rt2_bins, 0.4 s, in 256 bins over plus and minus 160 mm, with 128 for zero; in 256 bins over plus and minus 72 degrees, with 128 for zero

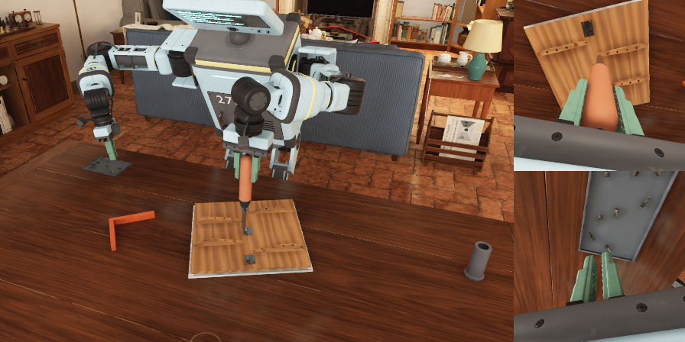R 370 -393 64, 2 15 -99, -91 -40 -8, 9. L 616 212 243, -1 -6 -100, 0 -100 6, 32. Base. Camera 1484 552 784, -82 -29 -50, -34 94 1

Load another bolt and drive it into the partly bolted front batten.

0 120 104 117 120 132 95 233 140 147 113 132 127 128 254 128 128 128
